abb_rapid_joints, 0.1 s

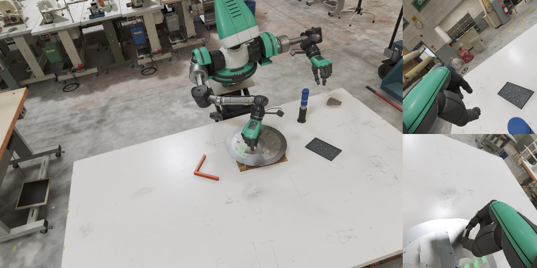R joints 96 17 -71 67 38 -103 89, 689 -129 124, 0 1 -100, 65 -76 0, 5, tips 15 32 124, 16 60 125, 7 45 63, -10 43 56, -22 42 51. L joints 67 92 -30 133 61 -61 51, 526 303 268, 42 -1 -91, -91 0 -42, 18, tips 15 -24 125, 15 -70 126, 6 -43 74, -10 -40 66, -21 -39 59. Torso joints 146. Base. Camera 1569 -506 1064, -75 12 -66, 26 96 -13
T_ROB_R: MoveAbsJ [96.5,17.1,-71.3,67.0,38.5,-102.7,88.6], vmax, fine, tool0;
T_ROB_R: g_MoveTo 5.2;
T_ROB_R: Set_thumb [15.1,32.3,124.2];
T_ROB_R: Set_index [15.6,60.0,125.0];
T_ROB_R: Set_middle [6.6,45.0,62.7];
T_ROB_R: Set_ring [-9.8,42.6,56.0];
T_ROB_R: Set_little [-21.5,42.2,50.8];
T_ROB_L: MoveAbsJ [66.9,91.8,-30.1,133.2,61.5,-60.7,50.6], vmax, fine, tool0;
T_ROB_L: g_MoveTo 18.1;
T_ROB_L: Set_thumb [15.0,-23.6,124.7];
T_ROB_L: Set_index [15.0,-69.9,125.8];
T_ROB_L: Set_middle [6.3,-43.3,74.2];
T_ROB_L: Set_ring [-10.0,-40.0,65.9];
T_ROB_L: Set_little [-21.3,-38.8,59.2];
Set_torso [146.5];
Set_base [0.0,0.0,0.0];

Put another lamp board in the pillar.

T_ROB_R: MoveAbsJ [96.5,17.1,-71.3,67.1,38.5,-102.8,88.6], vmax, fine, tool0;
T_ROB_R: g_MoveTo 0.0;
T_ROB_R: Set_thumb [16.1,44.2,120.5];
T_ROB_R: Set_index [17.6,49.8,122.1];
T_ROB_R: Set_middle [6.6,45.0,62.6];
T_ROB_R: Set_ring [-9.9,41.9,56.5];
T_ROB_R: Set_little [-21.0,41.4,50.6];
T_ROB_L: MoveAbsJ [66.9,92.1,-30.1,133.2,61.6,-60.5,50.6], vmax, fine, tool0;
T_ROB_L: g_MoveTo 18.4;
T_ROB_L: Set_thumb [14.8,-23.7,124.7];
T_ROB_L: Set_index [15.0,-69.8,125.8];
T_ROB_L: Set_middle [6.3,-43.4,74.3];
T_ROB_L: Set_ring [-10.0,-39.9,65.8];
T_ROB_L: Set_little [-21.3,-39.0,59.0];
Set_base [0.2,0.3,0.0];
